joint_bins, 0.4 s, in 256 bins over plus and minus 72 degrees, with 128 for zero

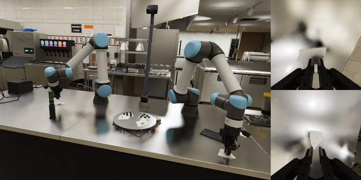R joints -55 3 130 126 120 27, 288 -720 94, -48 -18 -86, -86 -12 50, 18. L joints -28 25 110 135 90 -103, 613 564 30, 0 1 -100, 97 26 0, 8. Camera 1476 231 532, -95 -21 -25, -23 97 5

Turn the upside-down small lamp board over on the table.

132 139 130 136 134 116 54 128 128 128 128 128 128 14
